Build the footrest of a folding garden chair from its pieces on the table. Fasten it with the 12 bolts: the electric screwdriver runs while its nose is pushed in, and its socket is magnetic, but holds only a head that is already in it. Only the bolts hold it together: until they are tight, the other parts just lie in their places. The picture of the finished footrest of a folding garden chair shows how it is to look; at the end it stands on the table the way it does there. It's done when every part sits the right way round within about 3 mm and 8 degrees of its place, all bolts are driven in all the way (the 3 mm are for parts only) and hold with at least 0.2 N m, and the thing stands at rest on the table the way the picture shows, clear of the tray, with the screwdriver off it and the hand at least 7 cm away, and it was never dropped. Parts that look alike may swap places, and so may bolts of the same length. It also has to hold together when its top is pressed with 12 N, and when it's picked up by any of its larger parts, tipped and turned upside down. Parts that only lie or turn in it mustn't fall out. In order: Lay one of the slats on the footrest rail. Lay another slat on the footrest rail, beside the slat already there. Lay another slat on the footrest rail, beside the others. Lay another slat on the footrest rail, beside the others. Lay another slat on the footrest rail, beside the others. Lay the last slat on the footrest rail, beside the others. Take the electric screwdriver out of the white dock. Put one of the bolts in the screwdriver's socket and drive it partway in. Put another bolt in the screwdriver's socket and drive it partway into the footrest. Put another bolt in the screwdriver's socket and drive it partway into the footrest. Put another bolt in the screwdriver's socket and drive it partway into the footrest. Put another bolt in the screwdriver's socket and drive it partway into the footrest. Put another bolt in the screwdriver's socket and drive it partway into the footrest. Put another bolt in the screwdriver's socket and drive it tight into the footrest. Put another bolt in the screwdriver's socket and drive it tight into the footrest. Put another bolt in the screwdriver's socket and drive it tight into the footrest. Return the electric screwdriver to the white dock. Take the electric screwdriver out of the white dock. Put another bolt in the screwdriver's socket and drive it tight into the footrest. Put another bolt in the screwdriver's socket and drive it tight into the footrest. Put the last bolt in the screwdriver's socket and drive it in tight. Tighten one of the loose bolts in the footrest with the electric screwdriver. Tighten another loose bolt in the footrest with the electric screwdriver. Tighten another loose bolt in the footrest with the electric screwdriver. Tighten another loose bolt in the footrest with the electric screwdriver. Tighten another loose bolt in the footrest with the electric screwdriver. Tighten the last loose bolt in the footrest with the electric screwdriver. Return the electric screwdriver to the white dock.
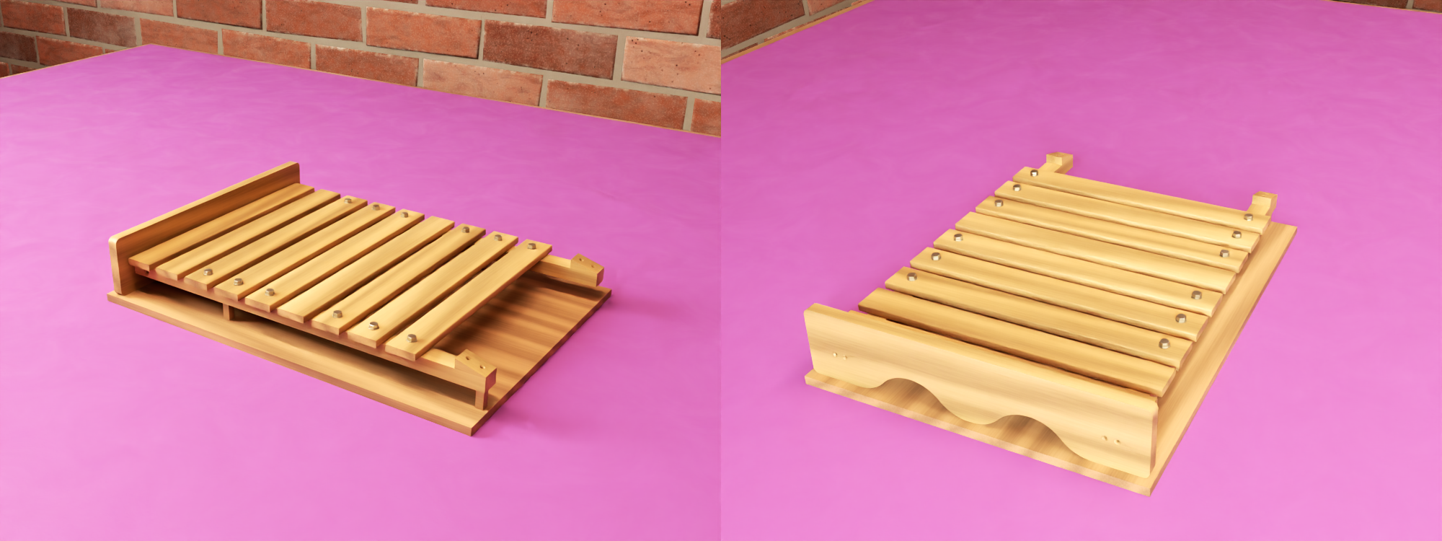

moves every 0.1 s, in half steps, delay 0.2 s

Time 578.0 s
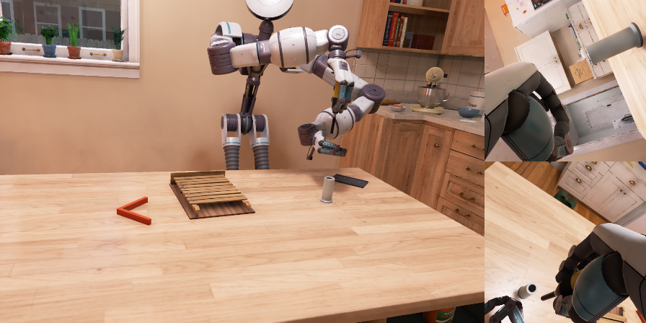C517 R598548604491599513510514401019t522539653i534578654m509580654e488513643 L611594613583507445553517583000t524449632i528436635m509445580e665551729

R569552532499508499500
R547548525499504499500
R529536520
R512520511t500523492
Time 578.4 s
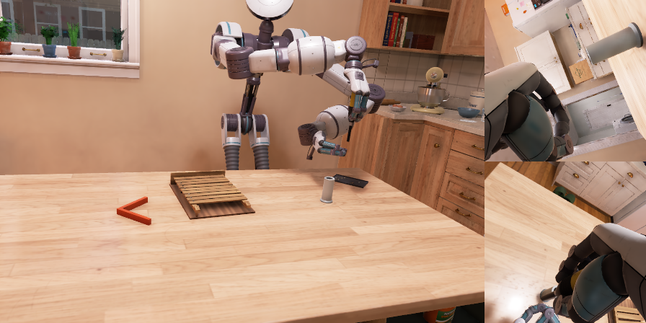C517 R613557611492599513503513401019t522539653i534578654m509580654e502518646 L611594613583507445553517583000t524449632i528436635m509445580e665551729

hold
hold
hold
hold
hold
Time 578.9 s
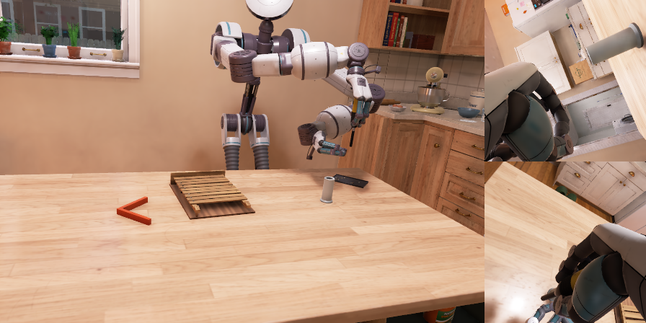C517 R614560612493599513504513401019t522539653i534578654m509580654e503520647 L611594613583507445553517583000t524449632i528436635m509445580e665551729

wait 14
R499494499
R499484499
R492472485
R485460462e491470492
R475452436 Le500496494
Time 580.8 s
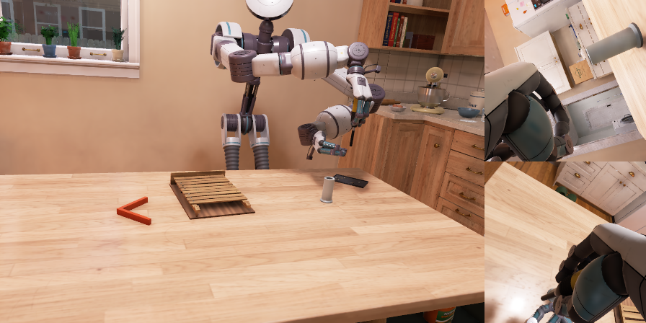C517 R614559611493599513504513401019t522539653i534578654m509580654e503518646 L611594613583507445553517583000t524449632i528436635m509445580e665551729

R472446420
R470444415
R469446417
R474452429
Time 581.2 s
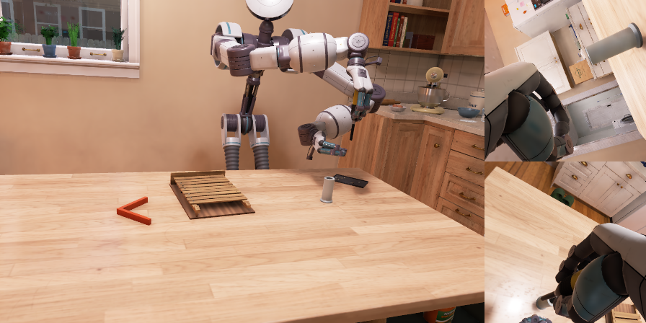C517 R609549599493599513504513401019t522539653i534578654m509580654e501511645 L611594613583507445553517583000t524449632i528436635m509445580e665550728

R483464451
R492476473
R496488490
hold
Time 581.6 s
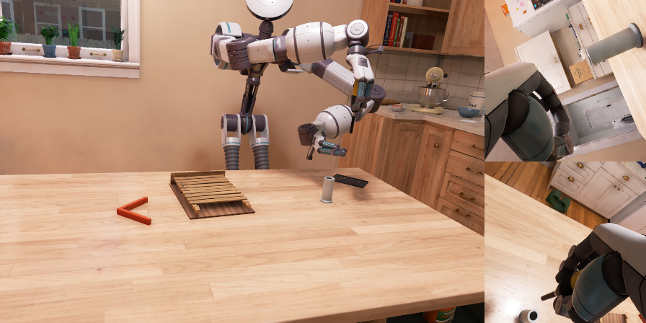C517 R605541586493599513504514401019t522539653i534578654m509580654e501507645 L611594613583507445553517583000t524449632i528436635m509445580e665550728

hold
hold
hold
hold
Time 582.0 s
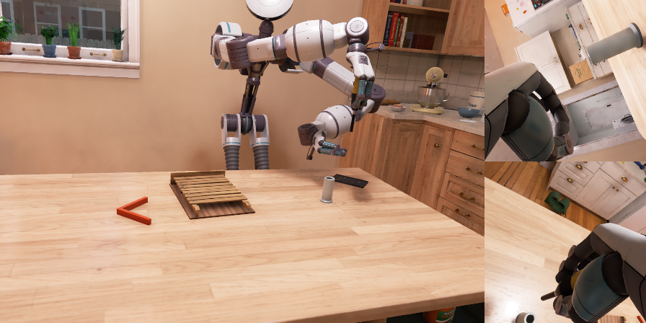C517 R604540585493599513504513401019t522539653i534578654m509580654e501507645 L611594613583507445553517583000t524449632i528436635m509445580e665550728

R500498500
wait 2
L507502505501498501500
L515504511504496504500
L520506517511492512500
Rt501523492 L523504520519490521500
L523502523522486528500
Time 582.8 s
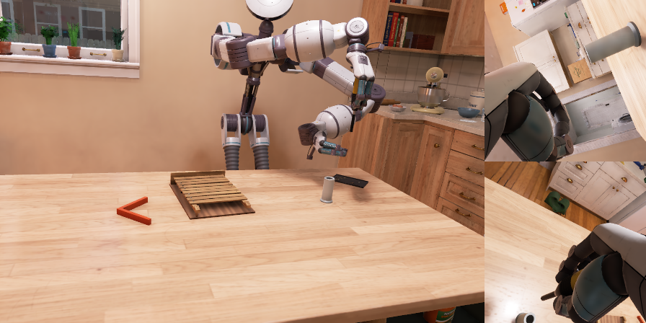C517 R604540585493599513504513401019t522539653i534578654m509580654e501507645 L613594614584510447552517584000t524449632i528436635m509445580e666550730

L521500524524486530500e518480514
L523502525524486530500
L525500526522488531500
L525502528521488532500
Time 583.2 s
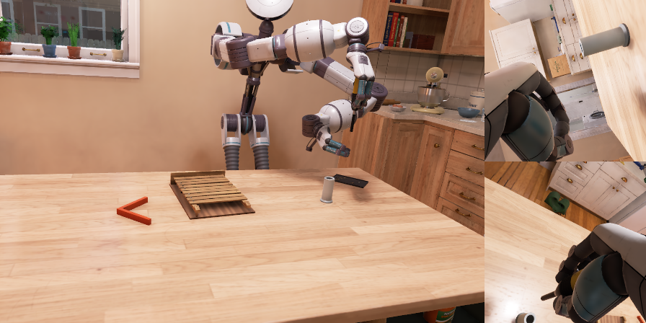C517 R604540585493599513504513401019t522539653i534578654m509580654e501506645 L617596619584533457541512590000t524449632i528436635m509445580e670547734

L528500531521488532500
L529502533519488534500
L531504534518488535500e528474537
L532508536518488535500
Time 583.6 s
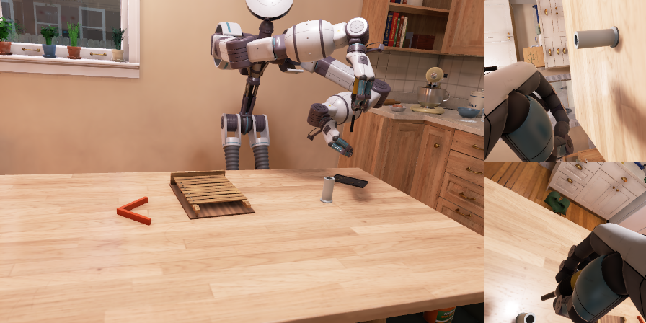C517 R604540585493599513504513401019t522539653i534578654m509580654e501506645 L622598626578556471532505595000t524449632i528436635m509445580e675544740

L535506536515488535500
L533510537513488536500
L533508537512490538500
L533508537512490538500
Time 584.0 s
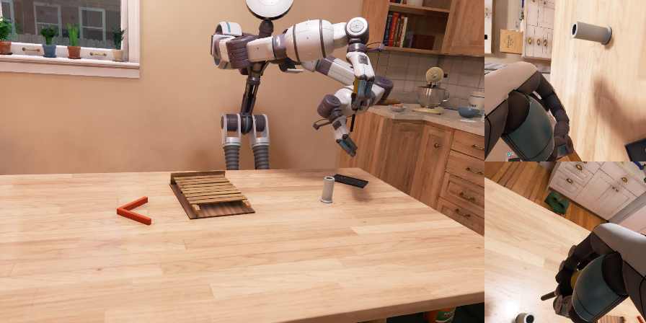C517 R604541585493599513504513401019t522539653i534578654m509580654e501506645 L628600633564576484523501597000t524449632i528436635m509445580e681539749

L533510537510490539500
L532514536508490539500
L533514535505490539500
L531516534505490539500e522476561
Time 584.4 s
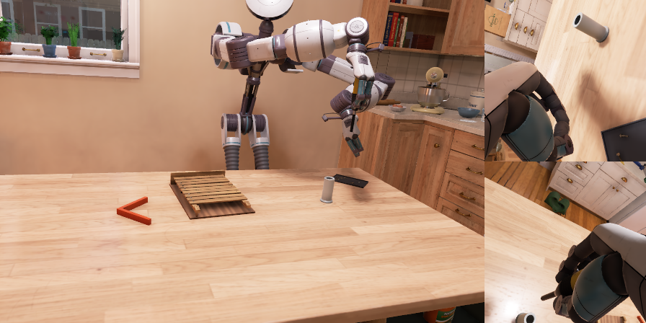C517 R604540585493599513504513401019t522539653i534578654m509580654e501506645 L634603641543590494516498599000t524449632i528436635m509445580e687536761

L529516533503490540500
L527518530501490540500
L525522528499490538500
L520524522500492530500
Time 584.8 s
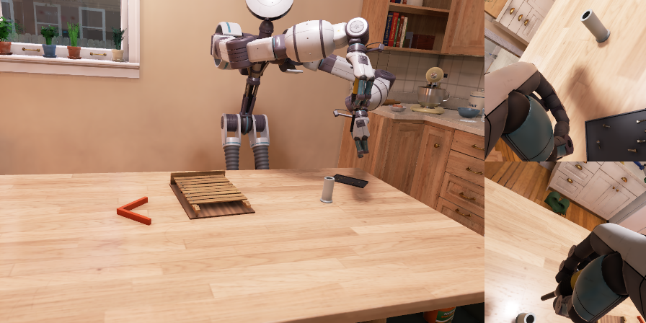C517 R604541585493599513504513401019t522539653i534578654m509580654e501507645 L639606648517598500510499600000t524449632i528436635m509445580e691532773

L513526518499496517500
L506520510
L501510504500500503500
hold
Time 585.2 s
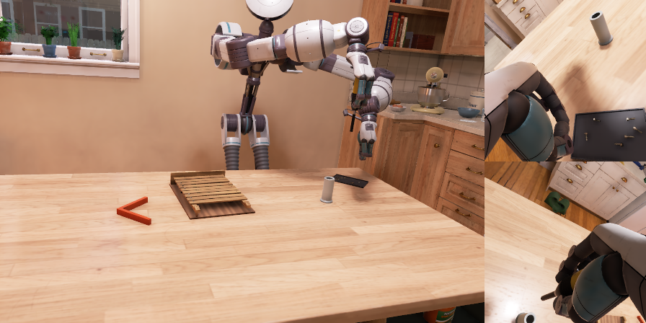C517 R604540585493599512504513401019t522539653i534578654m509580654e501507645 L642611652500600500505500600000t524449632i528436635m509445580e692531780

hold
hold
hold
hold
hold
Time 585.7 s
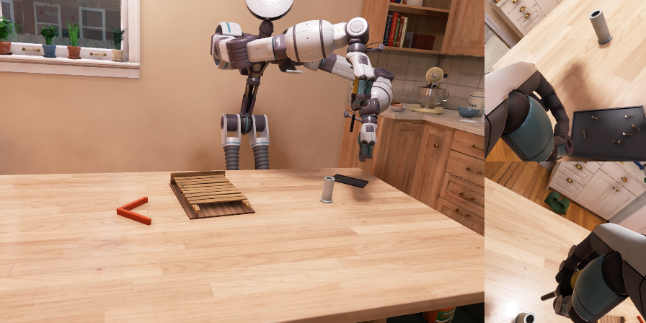C517 R604540585493599513504513401019t522539653i534578654m509580654e501507645 L642611652500600500505500600000t524449632i528436635m509445580e692531780

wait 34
L500498500501500499500
L499490499503502497500
L497484497506508495500
L495484494513516488500
L495490491521522484500
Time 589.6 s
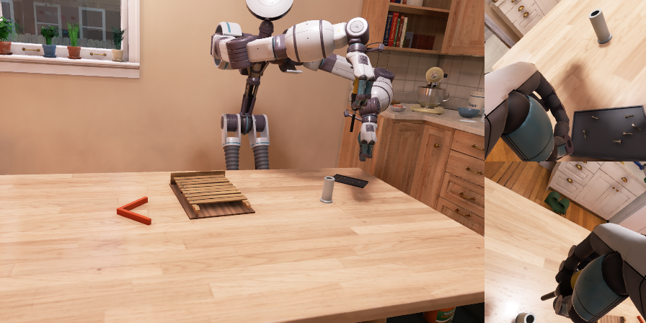C517 R604540585493599513504513401019t522539653i534578654m509580654e501507645 L642610652501600502507498600000t524449632i528436635m509445580e692530778

L495494488524526484500
L496496490523528487500
L495500491523530490500e491490444
L495500491523532490500
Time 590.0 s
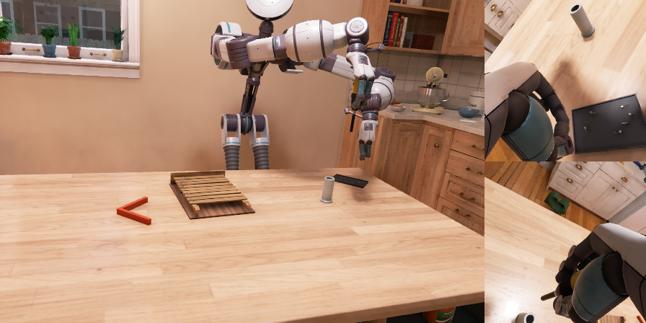C517 R604541585493599513504513401019t522539653i534578654m509580654e501507645 L641609651513598515523483596000t524449632i528436635m509445580e690530769

L498500491522532491500
L496504493522532494500
L498508491521532497500
L496508490520534498500
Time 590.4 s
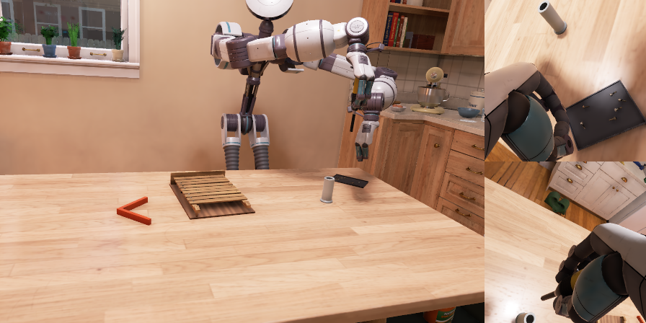C517 R604541585493599513504513401019t522539653i534578654m509580654e501506645 L641609650523594525542467584000t524449632i528436635m509445580e688529758

L496510493518534502500
L496510493517534504500
L496510493515534505500
L495512491515534505500
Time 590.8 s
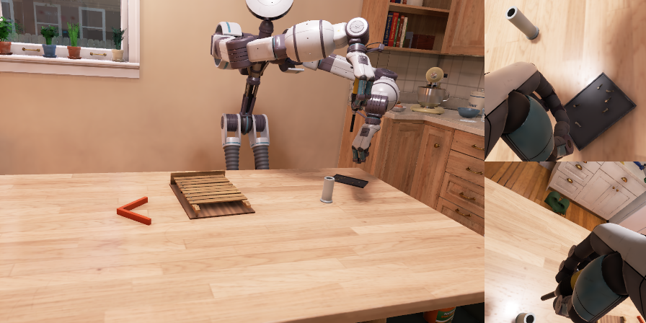C517 R604540585493599513504513401019t522539653i534578654m509580654e501506645 L641611648530591530561458567000t524449632i528436635m509445580e684530749

L498512491515534508500
L498512491514536509500e482504462
L496514493511536512500
L496514496509534513500
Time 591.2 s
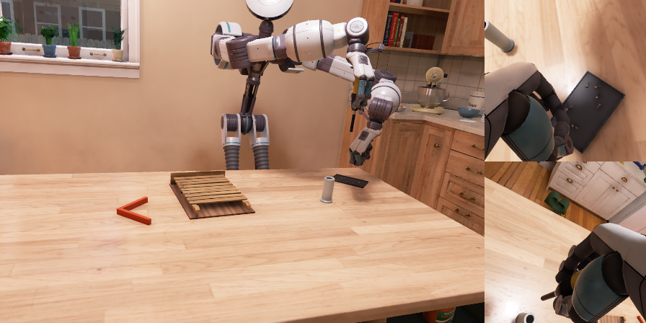C517 R604540585493599513504513401019t522539653i534578654m509580654e501506645 L640613647533589532577456545000t524449632i528436635m509445580e680532741

L497514497509534513500
L499512496508534515500
L499514493506534516500
L499514493505532517500
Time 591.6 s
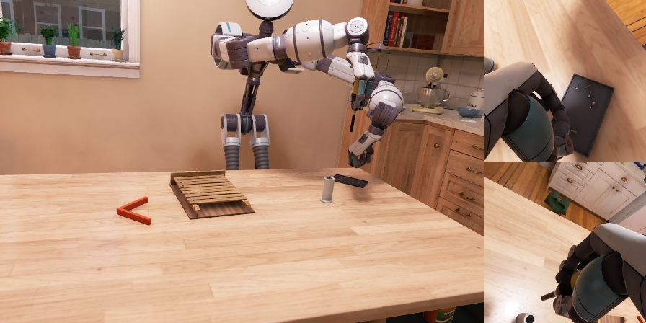C517 R604540585493599512504513401019t522539653i534578654m509580654e501506645 L639616645532590529590462522000t524449632i528436635m509445580e677535736

L500514494503532519500
Rt500523492 L500516497503532521500
L501516499503532521500e483512478
Re499494499 L500514497500532521500
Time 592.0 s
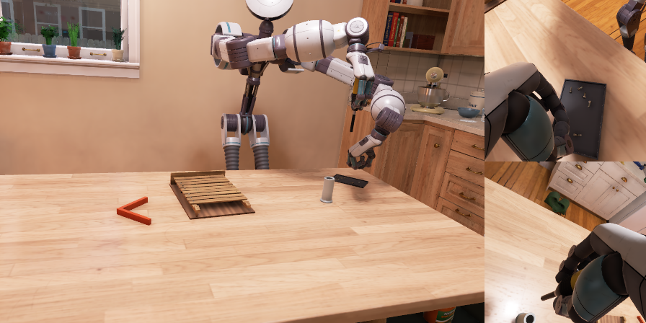C517 R604540585493599513504513401019t522539653i534578654m509580654e501506645 L639619644525594525597474500000t524449632i528436635m509445580e673538732

L503514497497530521500
L501516499497530524500
L503516497497530524500
L502518496497526521500
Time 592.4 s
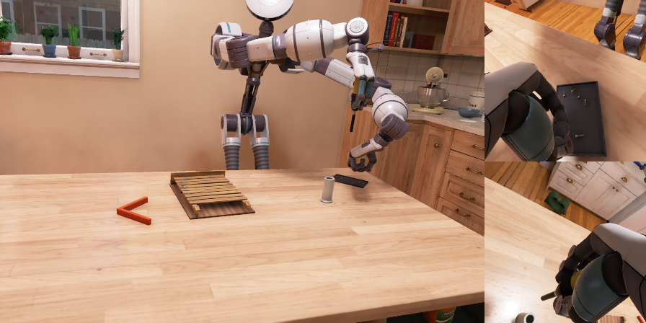C517 R604540585493599513504513401019t522539653i534578654m509580654e501506645 L639623643514597519597490478000t524449632i528436635m509445580e670541728

R500498500 L500526497498518515500
L499526499
L500514500
hold
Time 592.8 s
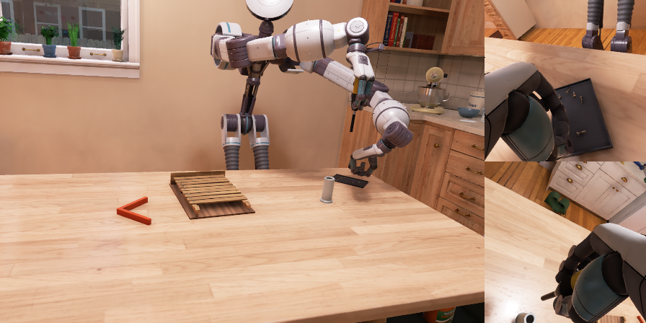C517 R604541585493599513504513401019t522539653i534578654m509580654e501506645 L639627643505598516594501466000t524449632i528436635m509445580e666545725

L500500500
L499500501500502500500
hold
L500500500
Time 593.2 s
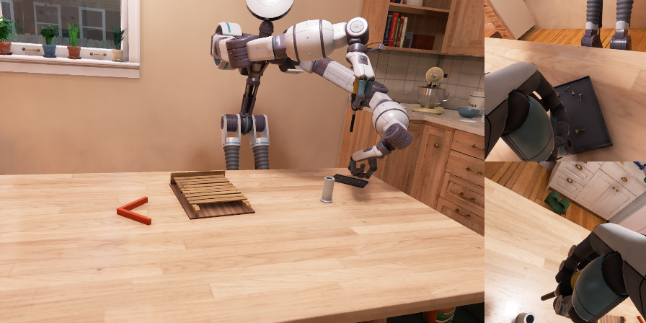C517 R604540585493599513504513401019t522539653i534578654m509580654e501506645 L639628643506598516594500465000t524449632i528436635m509445580e665545725

hold
hold
hold
hold
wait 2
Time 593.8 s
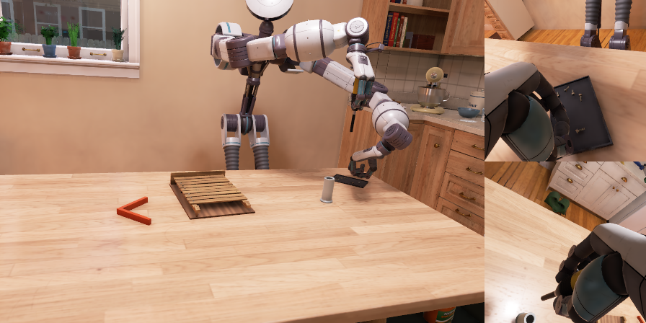C517 R604541585493599513504513401019t522539653i534578654m509580654e501506645 L639628643506598516594500465000t524449632i528436635m509445580e665545725

hold
hold
hold
hold
hold
hold
hold
hold
hold
hold
hold
Rt501523492
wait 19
L501502504500498500500t500499499i500502499m500500502
L502508509t500503500i499497500m500501506
L506514516500496500500t500507501i499492500m500500507
L507518520t500508501i499491500m500500508
L507518520500496500500m500500503e512500519
L506516516m500500506
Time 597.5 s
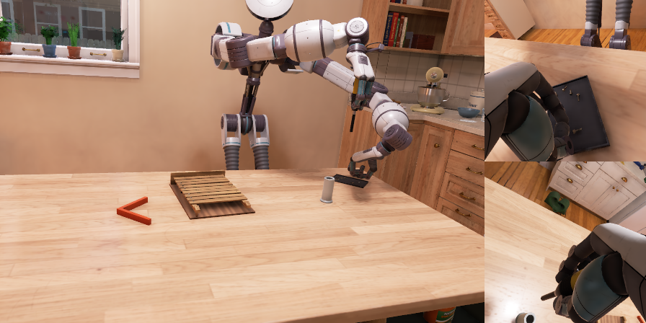C517 R604541585493599513504513401019t522539653i534578654m509580654e501506645 L639630645506598517594500467000t524453633i527431635m509446586e667546728

L506508510500498500500t500501500
hold
hold
hold
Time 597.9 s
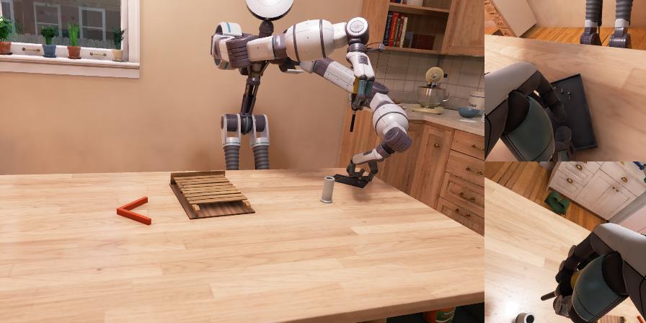C517 R604541585493599513504513401019t522539653i534578654m509580654e501506645 L641632648505598517595500468001t524457633i527426635m509446592e668546730

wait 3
L500502500
hold
L500506500
L499508499
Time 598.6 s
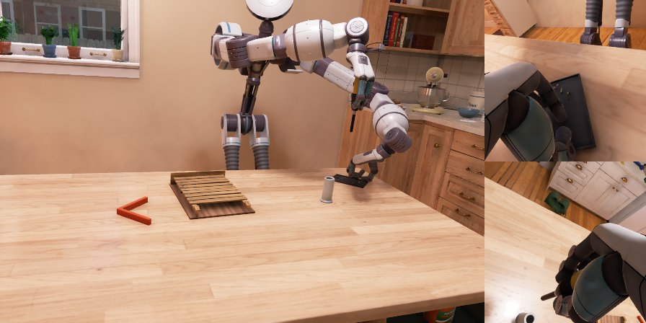C517 R604541585493599513504513401019t522539653i534578654m509580654e501506645 L641633647505598517595500468001t524457633i527426635m509445593e668546729

L497510500
L500510500
L501510501
L501508501
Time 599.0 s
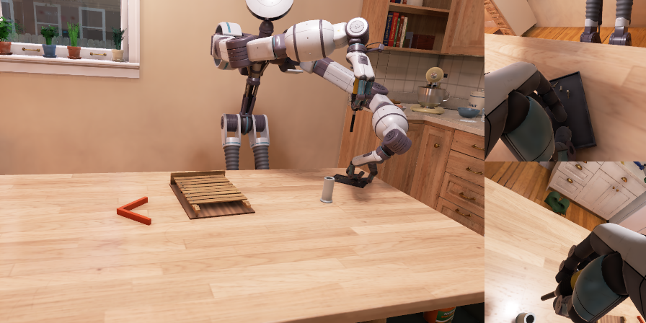C517 R604541585493599513504513401019t522539653i534578654m509580654e501506645 L641635647505598517595500468001t524457633i527426635m509445593e667547729

L501506501
hold
hold
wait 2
Lt500500501
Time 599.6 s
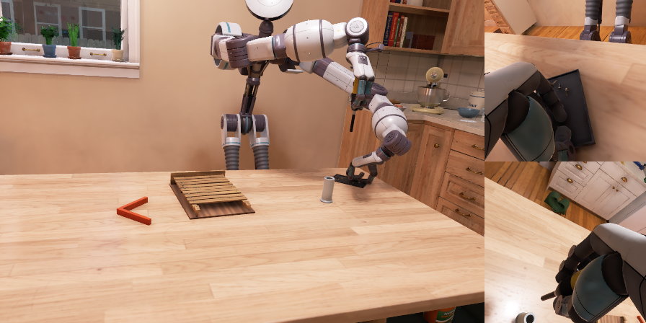C517 R604540585493599513504513401019t522539653i534578654m509580654e501506645 L641635647506598517595500468000t524456633i527426635m509445593e667548729

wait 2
Lt500497500i500504500
Lt500496500i500505500
hold
Lt500497500i501505500
Lt500497501i501504501
hold
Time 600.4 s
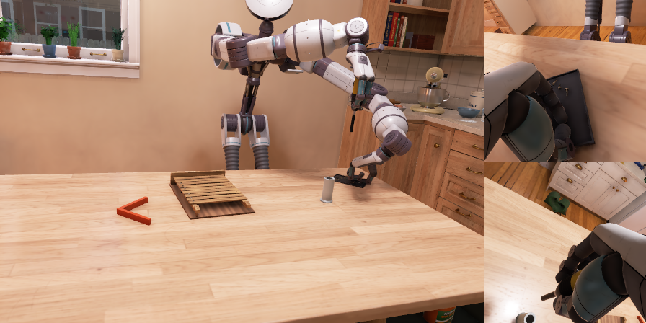C517 R604540585493599513504513401019t522539653i534578654m509580654e501506645 L641635647505598517595500468000t524452633i527431635m509445593e667548729

Lt500497500i500502500
Lt500500499i500502499
Lt500498499i500504498m500500497
Lt501497498m500501496
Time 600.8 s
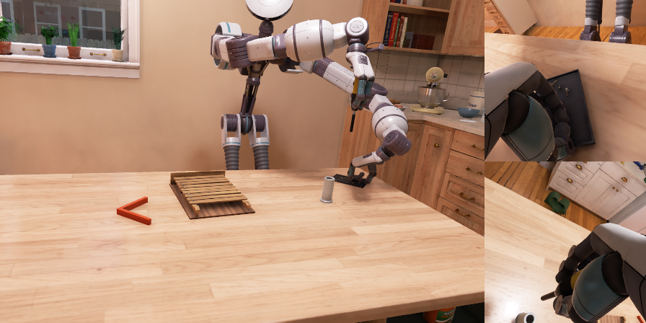C517 R604540585493599513504513401019t522539653i534578654m509580654e501506645 L641635647505598517595500468000t524450633i528434636m509445593e667548729

Li501504498
Lm500500496
Lm500500496
Lt500497499m500500496
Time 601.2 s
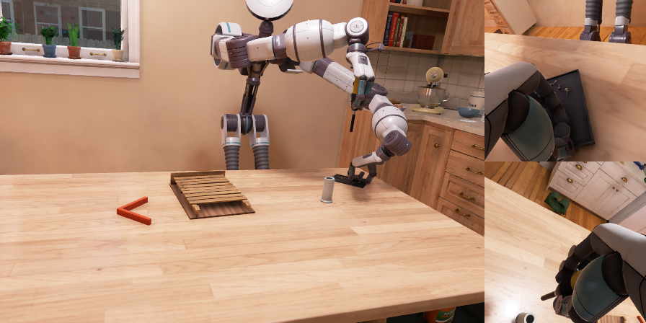C517 R604540585493599513504513401019t522539653i534578654m509580654e501506645 L641635647505598517595500468000t524451633i528434635m509446589e667548729

L501498501m500500496
L501492501m500500496
L500484500m500500496
L500482500t500496498m500500496
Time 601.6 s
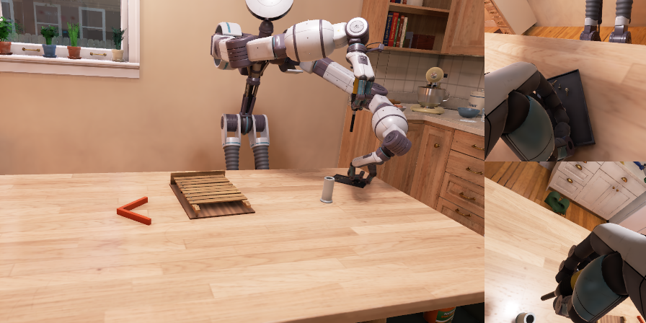C517 R604541585493599513504513401019t522539653i534578654m509580654e501506645 L641635647505598517595500468000t524451633i528435635m509446584e667548729

L499486501m500499497
hold
Lm500499499
Lm500499499
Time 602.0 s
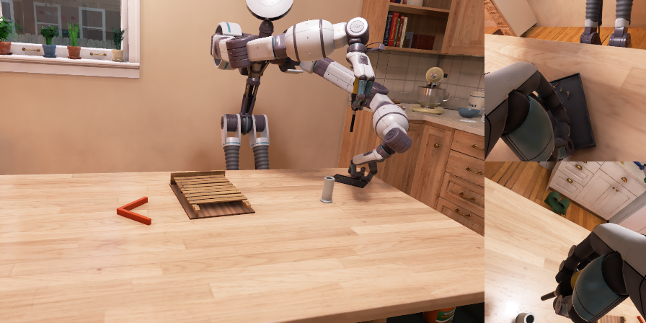C517 R604540585493599513504513401019t522539653i534578654m509580654e501506645 L641632648505598517595500468000t524451633i528435635m509445579e668547730

hold
hold
hold
Lt501496498
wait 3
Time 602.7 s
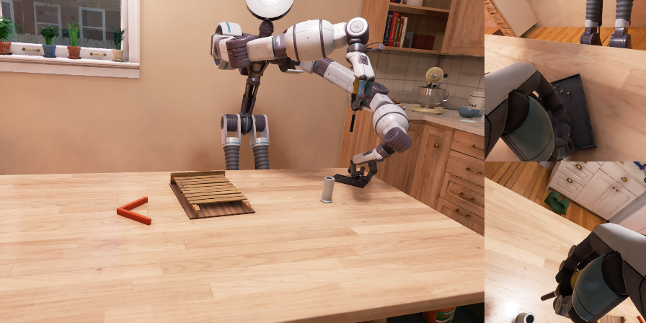C517 R604540585493599513504513401019t522539653i534578654m509580654e501506645 L641632647505598517595500468000t524451633i528435635m509444578e668547730

hold
hold
L499494499
L497482497
L495472494499498493500
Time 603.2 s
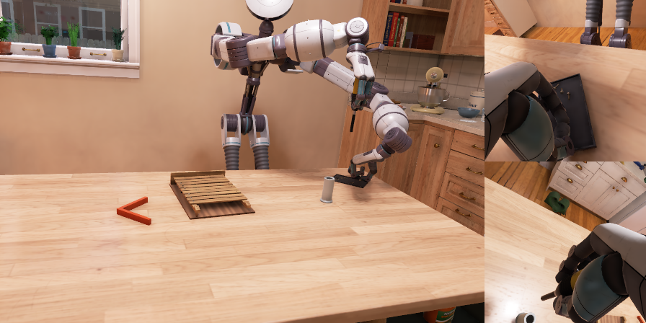C517 R604540585493599513504513401019t522539653i534578654m509580654e501506645 L641632647505598517595500468000t524451633i528435635m509444578e668547730

L492468491503496479500
L488470489506494468500e500466482
L485474489506494465500
L485480489505494463500
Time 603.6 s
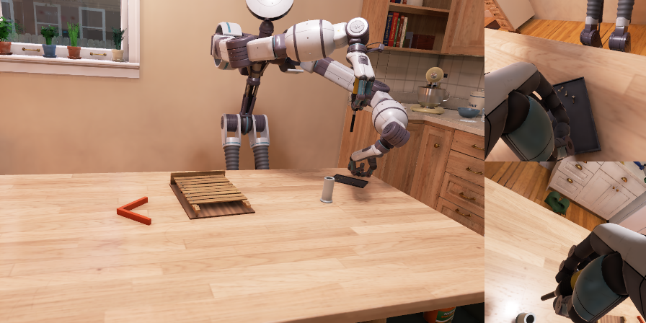C517 R604540585493599513504513401019t522539653i534578654m509580654e501506645 L640626646517597519595489470000t524451633i528435635m509444578e669542728

L485484489504492462500i500503499
L487484488499492460500
L487482488498492462500
L484484488497492463500
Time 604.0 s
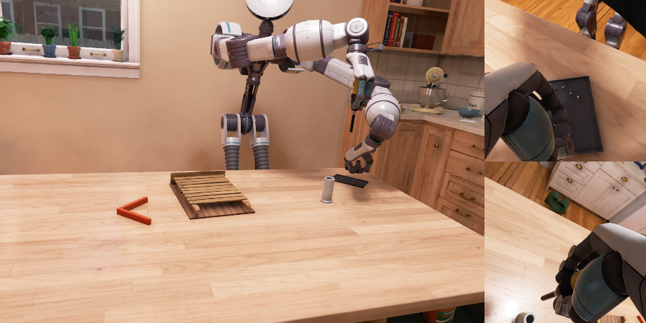C517 R604541585493599513504513401019t522539653i534578654m509580654e501506645 L638622644541589522590465475000t524451633i528435635m509444578e667538723

L482484486494492463500e489476472
L484486485491492463500
L485488486489492464500
L485486486488492465500
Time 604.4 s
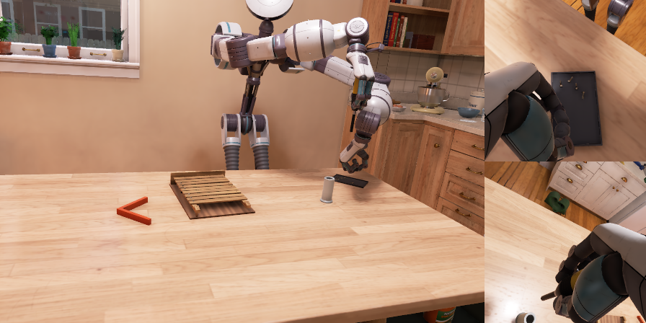C517 R604541585493599513504513401019t522539653i534578654m509580654e501506645 L636619641561576521579441482000t524451633i528435635m509444578e665533718

L485486486484492466500
L484484485481492466500
L484486485479492468500
L483486483478494469500
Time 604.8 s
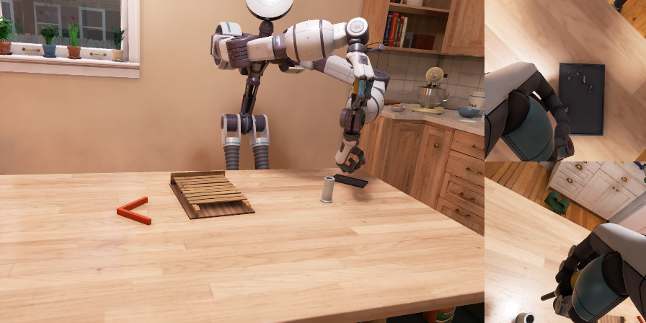C517 R604540585493599513504513401019t522539653i534578654m509580654e501506645 L634616638577562518563423494000t524451633i528435635m509444578e662531714

L483486483476494470500
L483486483473494473500e487486482
L484488485472494474500
L484488485470496476500
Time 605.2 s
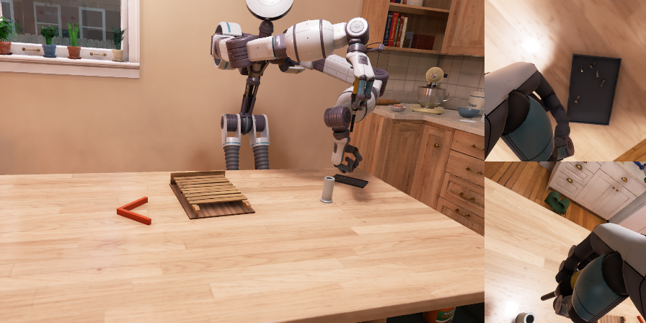C517 R604541585493599513504513401019t522539653i534578654m509580654e501506645 L631612634587547513546412511000t524451633i528435635m509444578e659529710

L482490486469498477500
L483488483467498478500
L483488483466500480500
Rt500523492 L485488484466500482500
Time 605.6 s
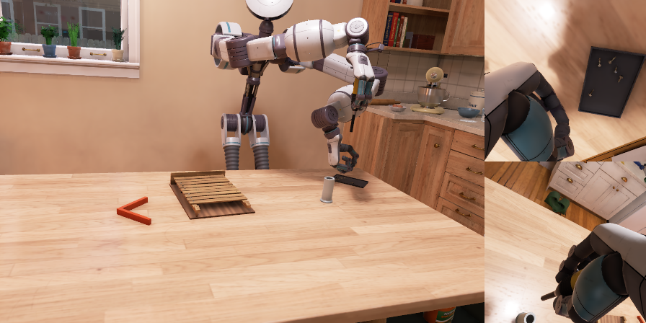C517 R604541585493599513504513401019t522539653i534578654m509580654e501506645 L628609631593535507531410532000t524451633i528435635m509444578e657528708

L485488484463502485500e496498496
R500492500 L487486485464502487500
R501482499 L484488485462504488500
R503468497 L484488485462504491500
